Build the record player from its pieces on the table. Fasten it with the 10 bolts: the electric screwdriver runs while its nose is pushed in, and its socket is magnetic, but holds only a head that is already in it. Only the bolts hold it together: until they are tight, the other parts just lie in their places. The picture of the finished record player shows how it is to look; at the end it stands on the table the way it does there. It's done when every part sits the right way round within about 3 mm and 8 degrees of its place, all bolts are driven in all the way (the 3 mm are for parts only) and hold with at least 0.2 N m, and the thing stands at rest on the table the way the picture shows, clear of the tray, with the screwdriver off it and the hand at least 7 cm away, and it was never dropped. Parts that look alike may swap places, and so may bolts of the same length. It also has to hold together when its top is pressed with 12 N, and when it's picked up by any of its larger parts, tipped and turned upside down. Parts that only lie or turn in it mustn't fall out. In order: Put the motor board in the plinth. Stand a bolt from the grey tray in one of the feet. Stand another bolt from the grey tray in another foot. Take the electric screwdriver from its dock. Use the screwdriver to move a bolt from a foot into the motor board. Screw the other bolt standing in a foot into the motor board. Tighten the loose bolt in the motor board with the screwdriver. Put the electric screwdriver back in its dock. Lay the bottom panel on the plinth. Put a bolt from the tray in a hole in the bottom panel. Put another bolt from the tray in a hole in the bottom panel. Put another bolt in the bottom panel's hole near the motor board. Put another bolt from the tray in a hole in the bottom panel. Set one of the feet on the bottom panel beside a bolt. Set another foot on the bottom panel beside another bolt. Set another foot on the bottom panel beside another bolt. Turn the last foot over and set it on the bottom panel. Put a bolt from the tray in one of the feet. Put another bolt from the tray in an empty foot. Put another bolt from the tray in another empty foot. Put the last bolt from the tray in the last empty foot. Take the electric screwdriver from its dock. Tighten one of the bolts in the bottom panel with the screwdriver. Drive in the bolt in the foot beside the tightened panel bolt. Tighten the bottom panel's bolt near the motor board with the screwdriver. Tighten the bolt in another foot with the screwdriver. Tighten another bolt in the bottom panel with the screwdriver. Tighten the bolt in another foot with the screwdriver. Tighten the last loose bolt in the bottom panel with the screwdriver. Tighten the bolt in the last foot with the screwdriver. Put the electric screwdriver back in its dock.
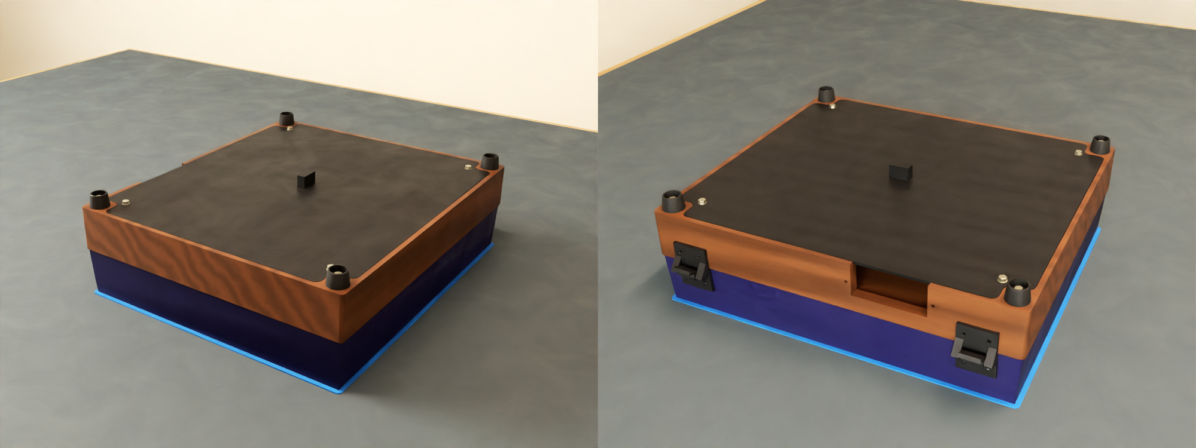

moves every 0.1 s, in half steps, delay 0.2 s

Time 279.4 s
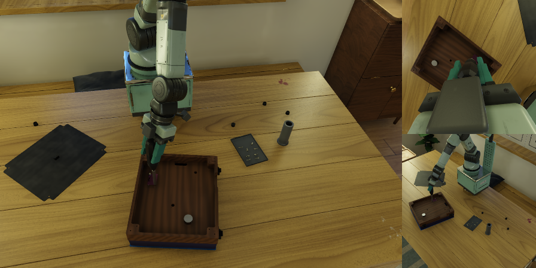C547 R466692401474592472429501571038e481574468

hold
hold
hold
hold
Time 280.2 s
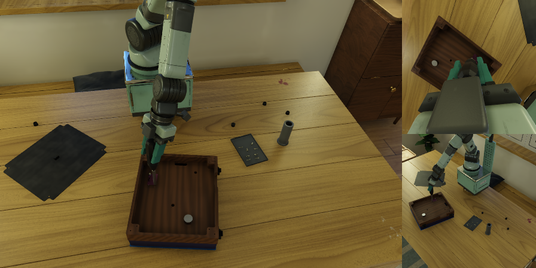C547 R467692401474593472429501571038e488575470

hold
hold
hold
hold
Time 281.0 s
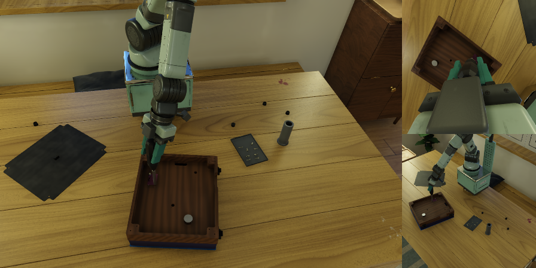C547 R467692401474593472429501571038e488575470

hold
hold
hold
hold
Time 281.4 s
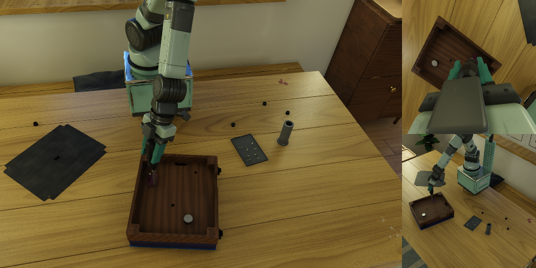C547 R467692401474593472429501571038e488575470

hold
hold
hold
hold
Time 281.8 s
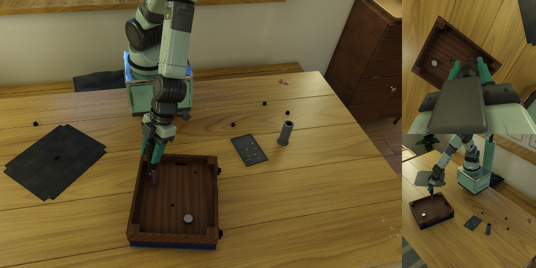C547 R467692401474593472429501571038e488575470

hold
hold
hold
hold
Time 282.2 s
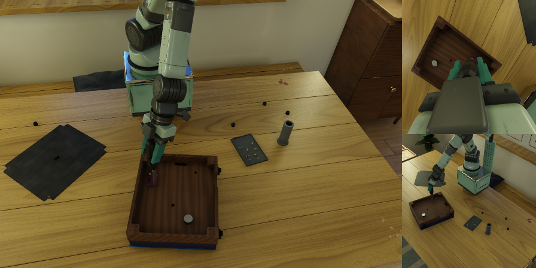C547 R467692401474593472429501571038e488575470

hold
hold
hold
hold
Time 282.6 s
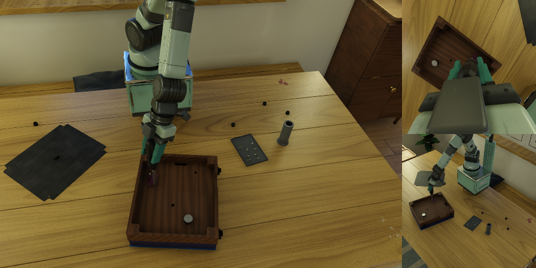C547 R467692401474593472429501571038e488575470

hold
hold
hold
hold
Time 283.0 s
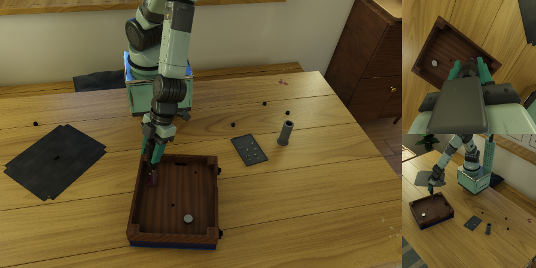C547 R467692401474593472429501571038e488575470

hold
hold
hold
R499496501
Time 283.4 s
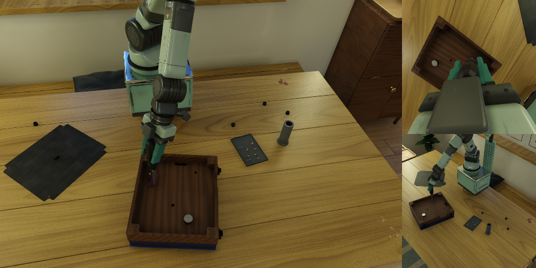C547 R467692401474593472429501571038e488575470

R500478500
R497458505
R491438514
R483442526500502500500
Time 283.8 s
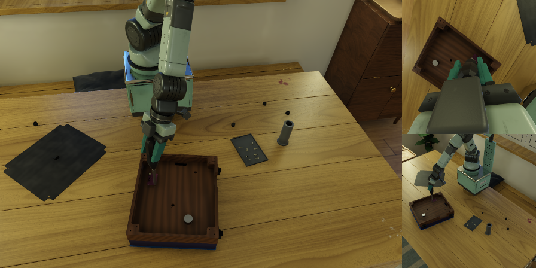C547 R466690402474593473429501571038e487575471

R475466538500504500500
R475492541501504501500
R483512532
R491522516501502499500
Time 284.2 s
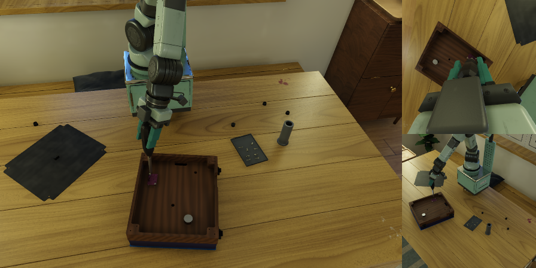C547 R463681408473593473431501572038e482568480

R497524505
R500518500
hold
R500500500
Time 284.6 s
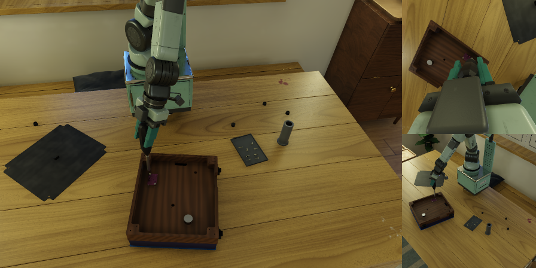C547 R461685411473593474431501573038e482569479

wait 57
R501500501
R501504501
R501508501
R500510500
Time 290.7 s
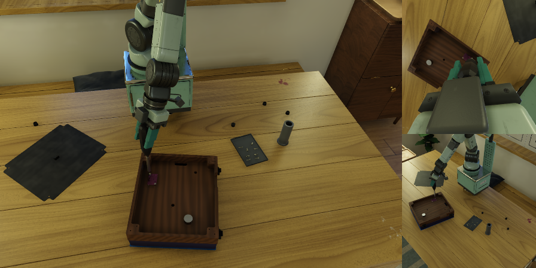C547 R461686411473593474431501573038e483569478

R500510500
R500508500
hold
R500500500
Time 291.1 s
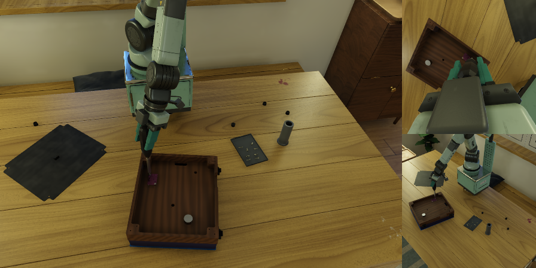C547 R461688411473593474431500573038e484570477

hold
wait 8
R501500501
R503504503499502501500
hold
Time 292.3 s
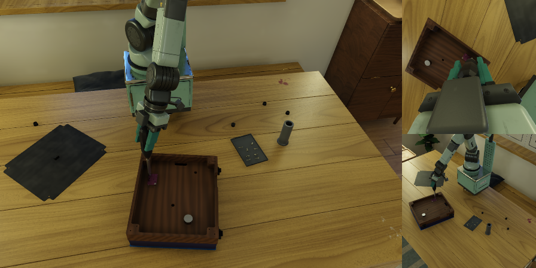C547 R461689411473593474431501573038e484571476

hold
hold
hold
hold
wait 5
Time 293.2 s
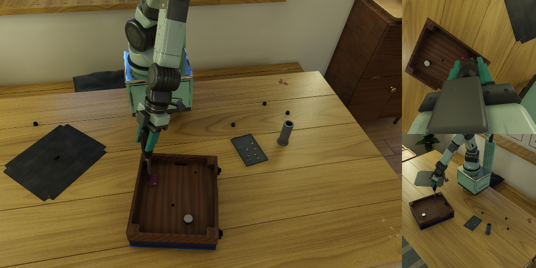C547 R461690411473593474432501573038e486571476

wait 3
R500500500
hold
R500500500
hold
R501500499
hold
R500500500
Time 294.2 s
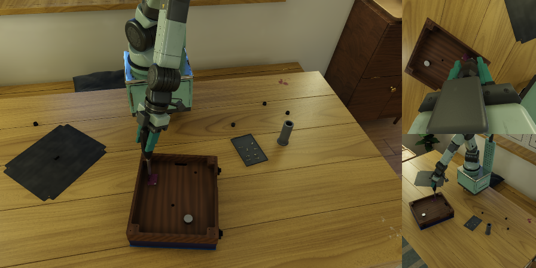C547 R461690411473593474432501573038e486571476

hold
hold
hold
hold
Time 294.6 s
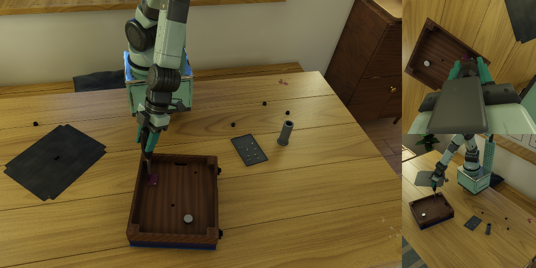C547 R461690411473592474432501573038e486571476

hold
hold
hold
hold
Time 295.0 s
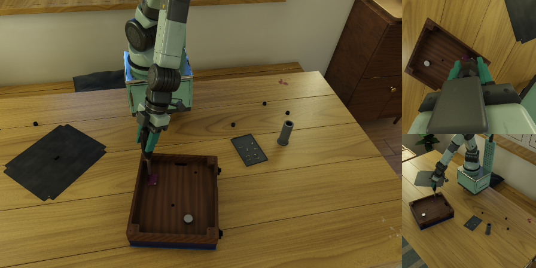C547 R461690411473592474432501573038e486571476

hold
hold
hold
hold
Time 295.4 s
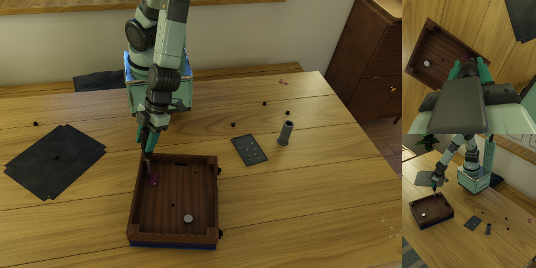C547 R461690411473592474432501573038e486571476

hold
R500502500
R500504500
R500506500
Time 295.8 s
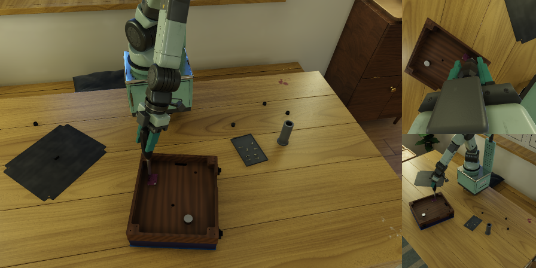C547 R461690411473592474432501573038e486571476

hold
hold
R500504500
hold
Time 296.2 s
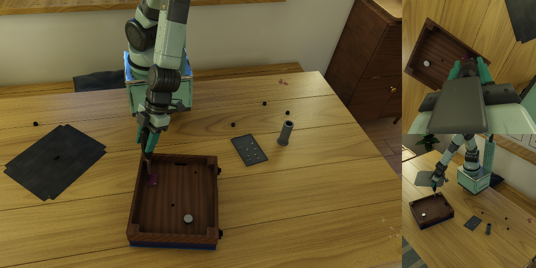C547 R461691411473592474432501573038e486572475

R500502500
R500504500
R500506500
hold
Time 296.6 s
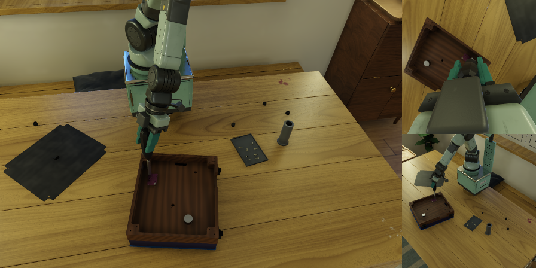C547 R461691411473592474432501573038e486572475

hold
R500504500
hold
R500506500
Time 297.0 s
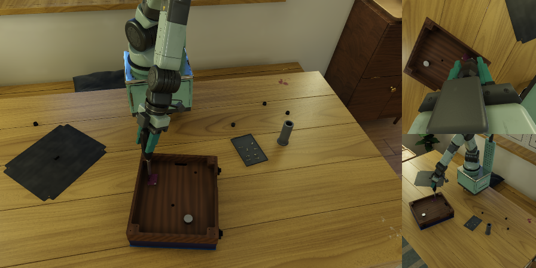C547 R461691411473592474432501573038e486572475

hold
hold
hold
hold
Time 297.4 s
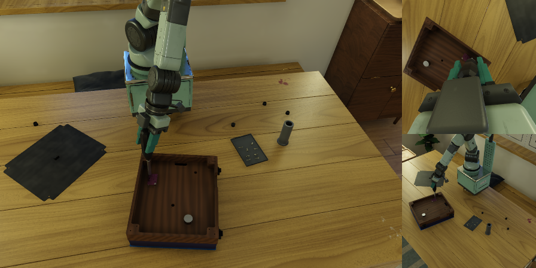C547 R461692411472592474432500573038e487572475

hold
Re521510500
hold
hold
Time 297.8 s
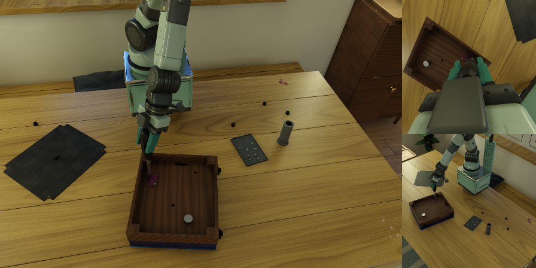C547 R461692411472592474432501573038e487572475

R500504500
hold
R500506500
hold
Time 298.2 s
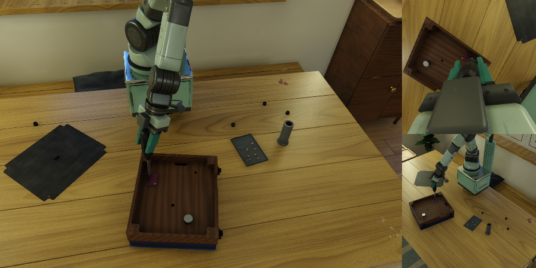C547 R461692411472593474432500573038e489573475

hold
hold
hold
hold
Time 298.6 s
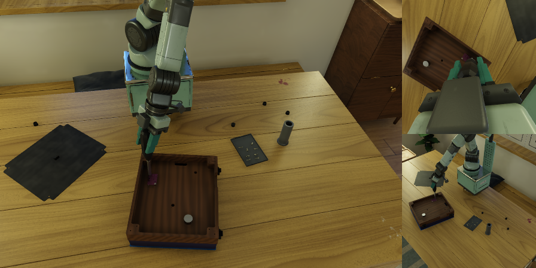C547 R461692411472592474432500573038e489573475

R500506500
hold
hold
hold
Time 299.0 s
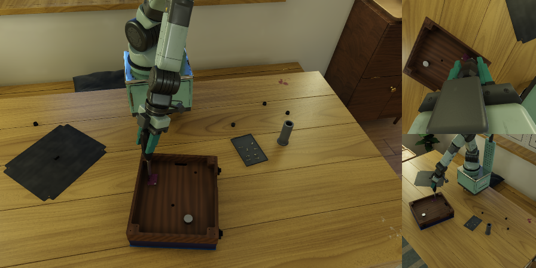C547 R461692411472592474432500573038e489573475

hold
hold
R500506500
hold
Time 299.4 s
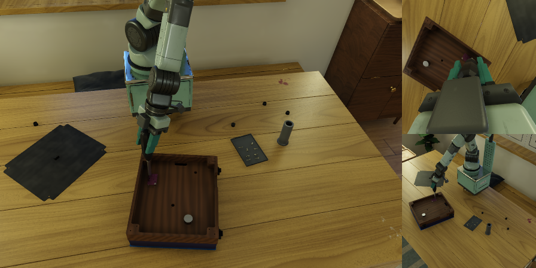C547 R461692411473592474432501573038e489573475

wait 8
Re514508498
hold
hold
hold
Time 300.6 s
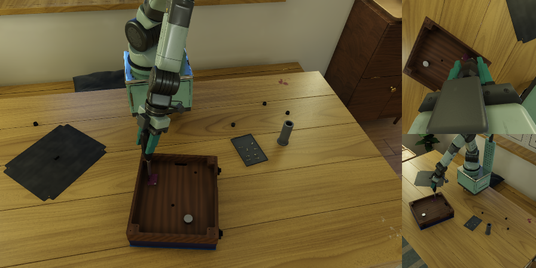C547 R461692411473593474432501573038e490574475

hold
hold
hold
hold
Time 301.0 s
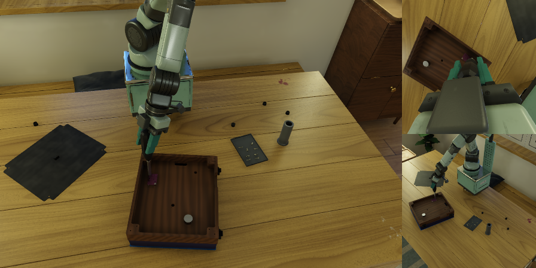C547 R462692411473593474432501573038e491574475

hold
hold
hold
hold
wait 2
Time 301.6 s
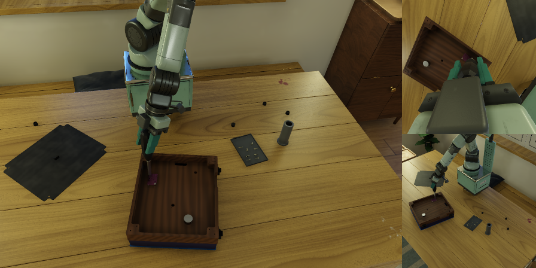C547 R462692411473593474432501573038e491574475

hold
hold
hold
hold
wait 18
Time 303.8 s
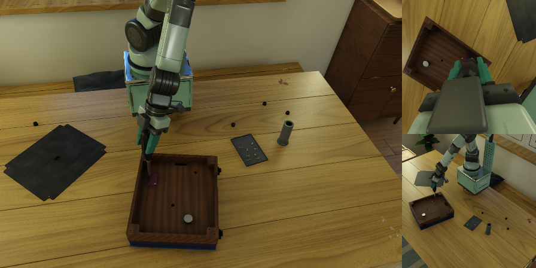C547 R462692411473593474432501573038e491574475

hold
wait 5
R500500500
R501480499
R504454499
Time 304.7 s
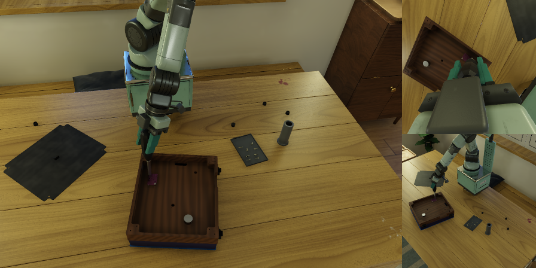C547 R462692411473593474432501573038e491574475

R509428498500498500500
R520416496500492500500
R549426489500480500500
R579448483500468500500
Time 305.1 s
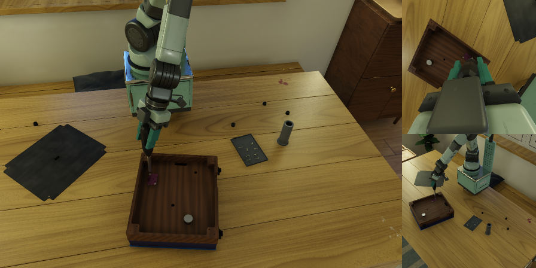C547 R462684411473593474432500573038e489570481

R602472482500460500500
R611488487500458500500
R615496494500456500500
R615498500500456500500
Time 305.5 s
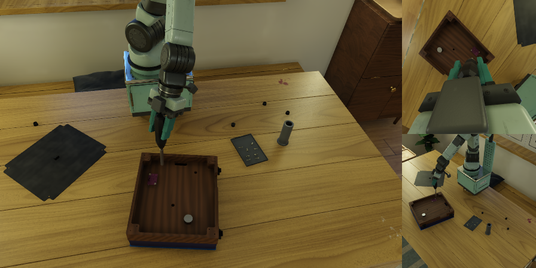C547 R476673408478593469419500558038e486567489

R612496505499458499500
R611496511499460499500
R609494518500460500500
R609494524501460499500
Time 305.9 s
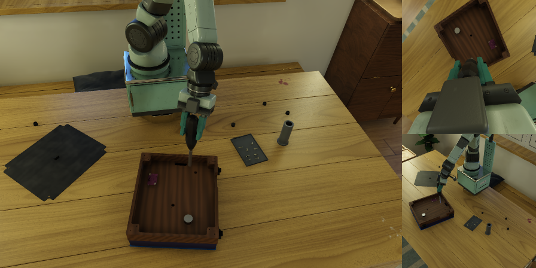C547 R500673407488593464405500531038e489568490

R607494528501460499500
R609496532500462500500
R603498537500462500500
R602498543500462500500
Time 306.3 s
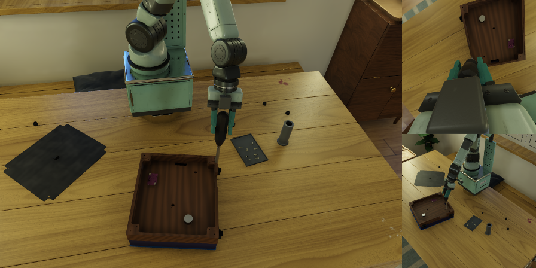C547 R522672412500593463400501503038e492569491

R601496547501462499500
R597496553501464499500
R596494557500464500500
R593494562499464499500
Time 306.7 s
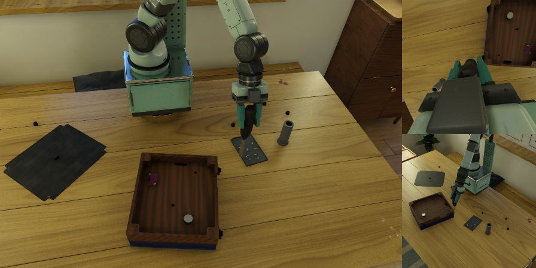C547 R543672420509593464403500476038e496570492

R588496566500464500500
R582496572500464500500
R579498577500466500500
R580498581501466499500
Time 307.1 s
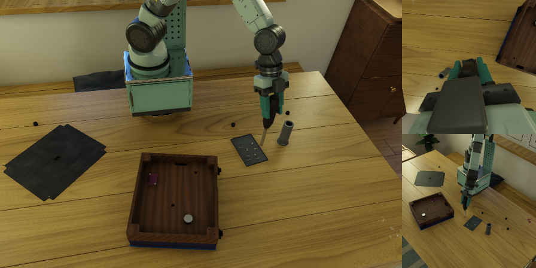C547 R563671432518593467412500452038e500572495

R580498584501466499500
R576496585500466500500
R569498583500466500500
R565500582500468500500
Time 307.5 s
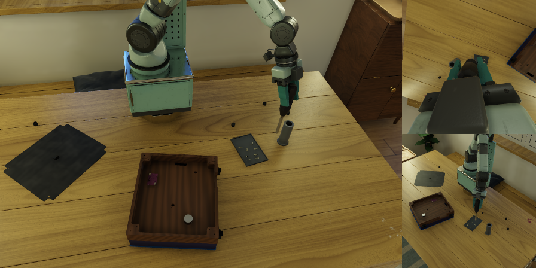C547 R579671449526593473426501432038e504573497

R551510567500474500500
R538520549500482500500
R521526527501490499500
R508526512
